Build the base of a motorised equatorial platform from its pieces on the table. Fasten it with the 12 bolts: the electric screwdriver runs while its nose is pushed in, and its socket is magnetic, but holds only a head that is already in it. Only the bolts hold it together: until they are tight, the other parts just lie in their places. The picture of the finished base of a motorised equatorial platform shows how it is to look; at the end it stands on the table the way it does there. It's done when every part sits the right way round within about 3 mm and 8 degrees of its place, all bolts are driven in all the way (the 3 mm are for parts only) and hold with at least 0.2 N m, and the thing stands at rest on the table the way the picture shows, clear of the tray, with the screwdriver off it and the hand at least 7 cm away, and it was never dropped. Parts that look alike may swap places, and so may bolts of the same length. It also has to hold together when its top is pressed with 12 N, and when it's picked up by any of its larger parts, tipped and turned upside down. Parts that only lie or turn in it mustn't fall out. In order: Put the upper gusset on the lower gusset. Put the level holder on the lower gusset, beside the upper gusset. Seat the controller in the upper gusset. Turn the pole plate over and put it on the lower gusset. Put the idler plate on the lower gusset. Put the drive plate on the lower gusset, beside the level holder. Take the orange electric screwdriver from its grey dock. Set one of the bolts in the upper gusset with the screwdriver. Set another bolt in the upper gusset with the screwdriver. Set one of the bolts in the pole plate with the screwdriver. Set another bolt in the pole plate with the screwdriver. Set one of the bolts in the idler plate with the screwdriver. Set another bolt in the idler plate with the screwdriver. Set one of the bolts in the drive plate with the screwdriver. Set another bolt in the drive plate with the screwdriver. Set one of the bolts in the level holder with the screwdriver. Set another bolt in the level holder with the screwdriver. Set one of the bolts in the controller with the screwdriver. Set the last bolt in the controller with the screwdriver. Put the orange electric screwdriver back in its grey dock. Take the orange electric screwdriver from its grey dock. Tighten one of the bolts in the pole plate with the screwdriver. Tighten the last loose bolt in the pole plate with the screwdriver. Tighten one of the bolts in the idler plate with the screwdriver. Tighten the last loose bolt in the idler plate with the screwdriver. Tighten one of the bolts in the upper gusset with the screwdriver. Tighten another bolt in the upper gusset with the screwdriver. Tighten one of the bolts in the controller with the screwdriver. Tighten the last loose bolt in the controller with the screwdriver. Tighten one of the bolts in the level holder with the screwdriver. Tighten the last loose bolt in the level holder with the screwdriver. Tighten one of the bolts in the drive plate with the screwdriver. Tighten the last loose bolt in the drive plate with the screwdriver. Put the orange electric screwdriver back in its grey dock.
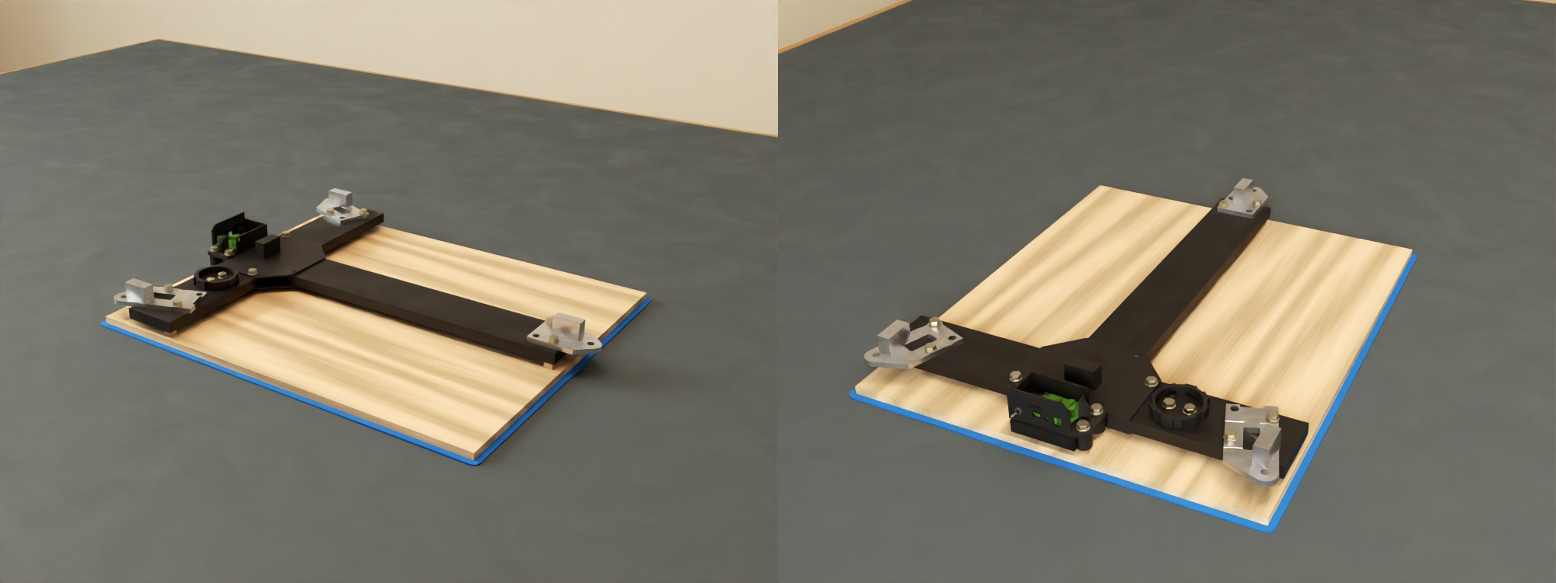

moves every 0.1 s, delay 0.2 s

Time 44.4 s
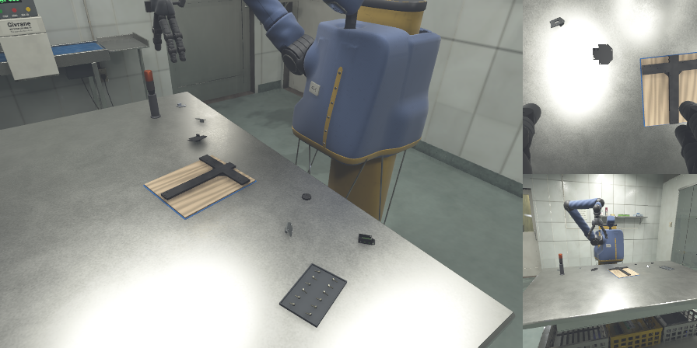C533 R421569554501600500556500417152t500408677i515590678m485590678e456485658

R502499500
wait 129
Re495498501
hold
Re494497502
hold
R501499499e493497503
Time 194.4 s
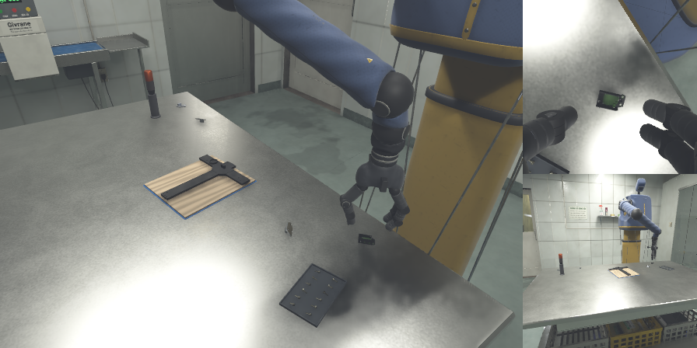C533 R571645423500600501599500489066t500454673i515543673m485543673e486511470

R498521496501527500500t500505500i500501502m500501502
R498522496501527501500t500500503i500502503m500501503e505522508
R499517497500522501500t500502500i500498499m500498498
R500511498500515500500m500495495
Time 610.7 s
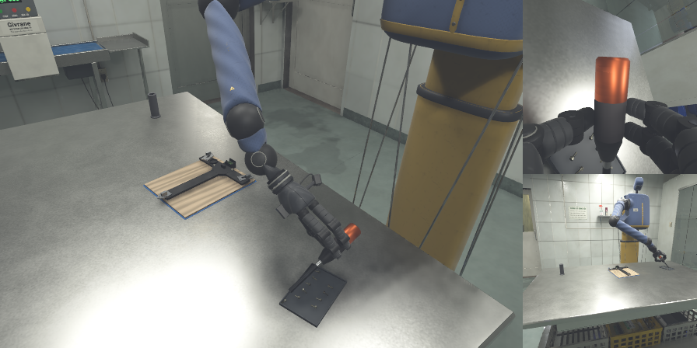C533 R542641394566559453510432428029t500473676i515525678m485525678e472530528

hold
hold
hold
hold
hold
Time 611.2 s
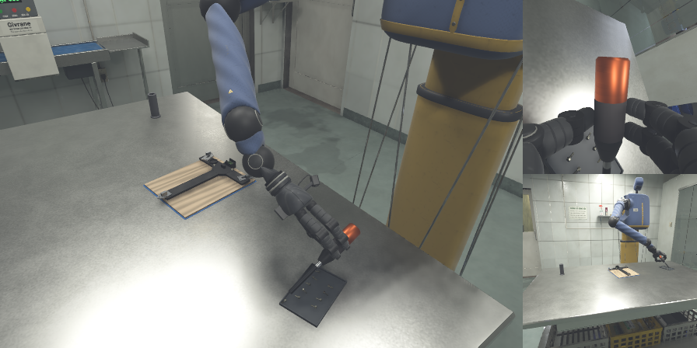C533 R542641394566557452508431428029t500473676i515525678m485525678e472531528

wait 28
R500500500
R499503501
R498506502
R498507501m500484494
R500506500
R501504499
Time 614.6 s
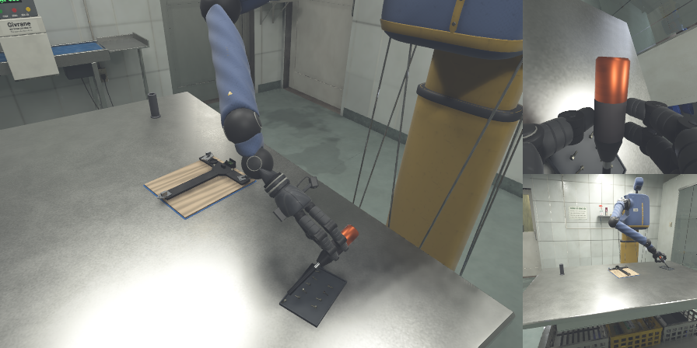C533 R541643394566557452508431428029t500473676i515525678m485525678e473531528

R500502499
R500500499
R500499499
hold
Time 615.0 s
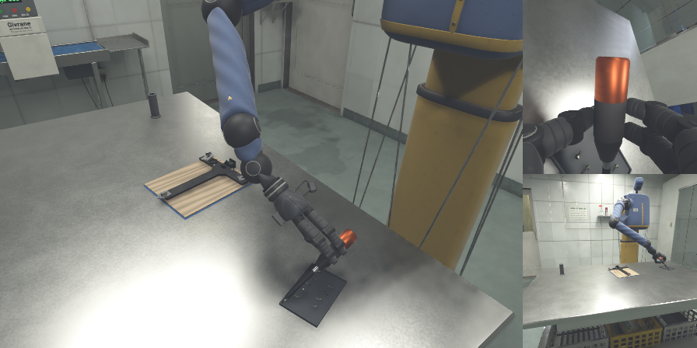C533 R540646394566557452508431428029t500473676i515525678m485525678e473533528

hold
hold
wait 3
R500498499
hold
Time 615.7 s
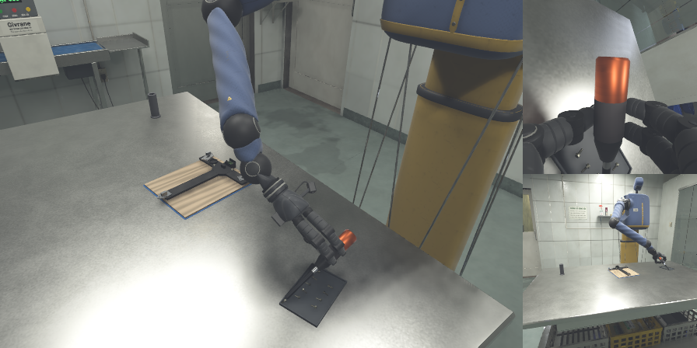C533 R540646394566557452508431428029t500473676i515525678m485525678e473533528

R500498499
R500499499
R500500499
R500501499
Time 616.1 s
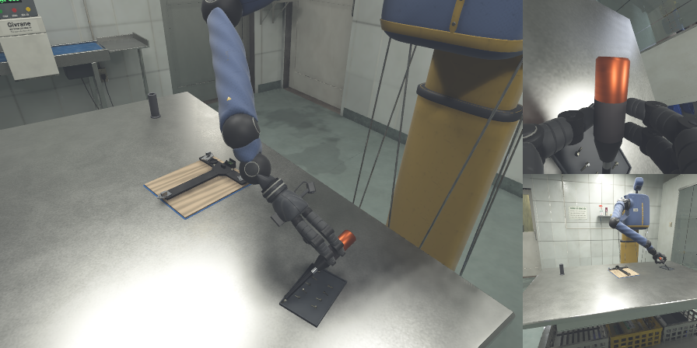C533 R540646394566557452508431428029t500473676i515525678m485525678e473533527

R501498500
R501498500
hold
hold
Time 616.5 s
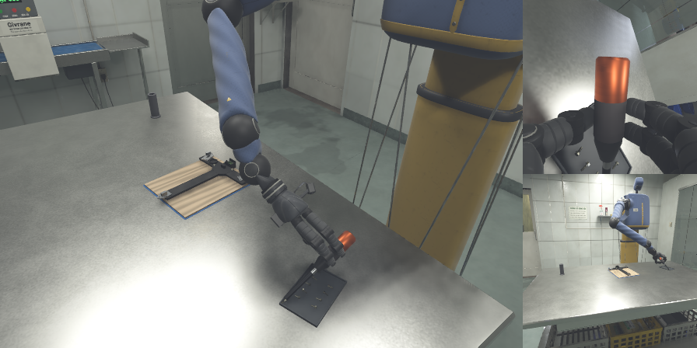C533 R539646394566557452508431428029t500473676i515525678m485525678e474533527

hold
hold
hold
hold
hold
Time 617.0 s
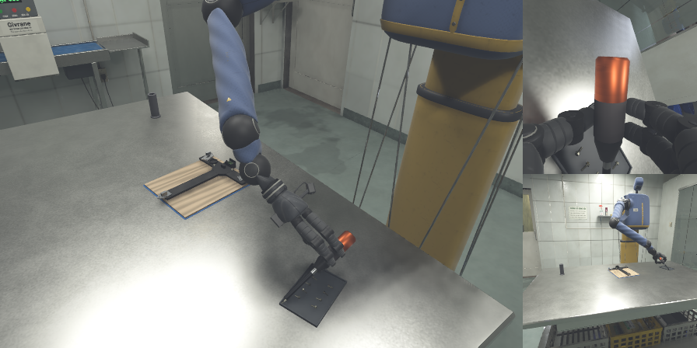C533 R540646394566557452508431428029t500473676i515525678m485525678e474533527

hold
hold
hold
hold
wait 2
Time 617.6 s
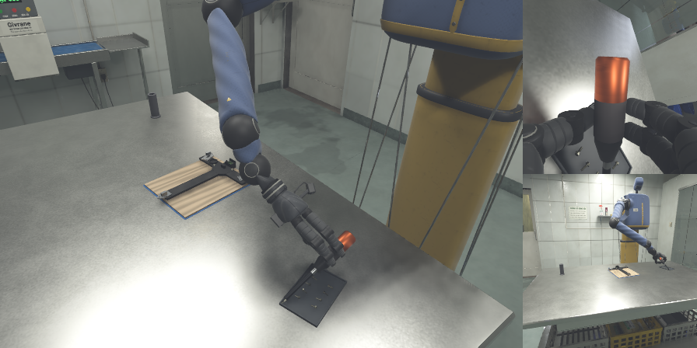C533 R540646394566557452508431428029t500473676i515525678m485525678e474533527

hold
hold
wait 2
R501499499503499502500
R501499497507498504500
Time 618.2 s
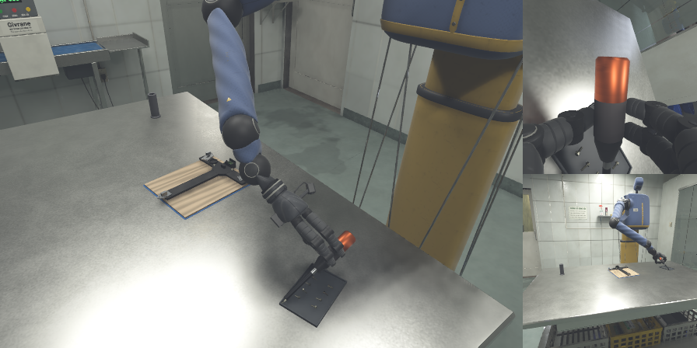C533 R540646394566557452508431428029t500473676i515525678m485525678e474533527

R502498496510496506500m500484495
R501498497512494508500
R501497497514492509500
R500497497514492509500
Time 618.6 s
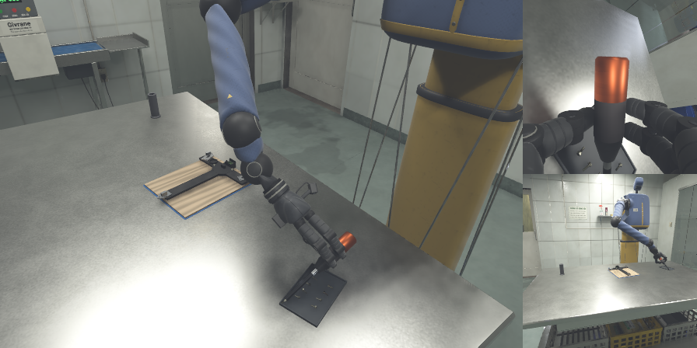C533 R540646393565564459514438423029t500473676i515525678m485525678e473529520

R500497497514492510500
R501498498514492510500e509474446
R501497498514492509500
R502497498515492509500
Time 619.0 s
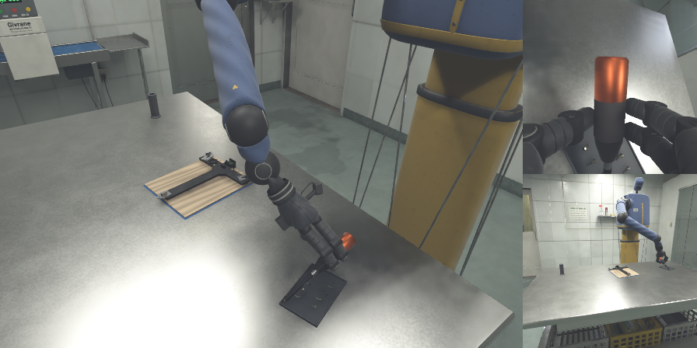C533 R540647392558580483532459415029t500473676i515525678m485525678e474516496

R502498498515493510500
R503497497514493510500
R502497498514492510500
R502498498515492510500e535485441
